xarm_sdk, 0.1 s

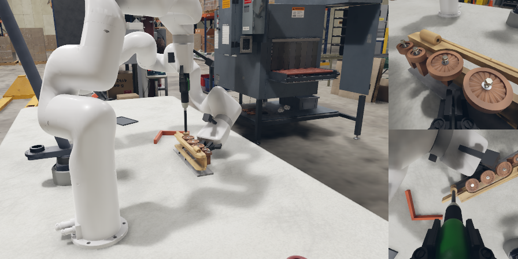R 427 118 1012, 1 -1 -100, -48 -88 0, 34. L 443 -11 790, -72 -55 -41, -61 80 0, 3. Camera 37 -1019 1201, 34 90 -29, 94 -35 -1
right.set_servo_cartesian([426.6, 118.2, 1012.1, 179.7, -0.6, -28.6])
right.set_gripper_position(322)
left.set_servo_cartesian([443.1, -10.9, 789.5, -179.9, -65.5, -142.9])
left.set_gripper_position(29)

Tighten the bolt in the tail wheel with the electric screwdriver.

right.set_servo_cartesian([425.9, 116.8, 1005.5, 179.2, -0.6, -28.7])
right.set_gripper_position(0)
left.set_servo_cartesian([442.0, -10.3, 784.6, -179.9, -65.2, -142.8])
left.set_gripper_position(61)
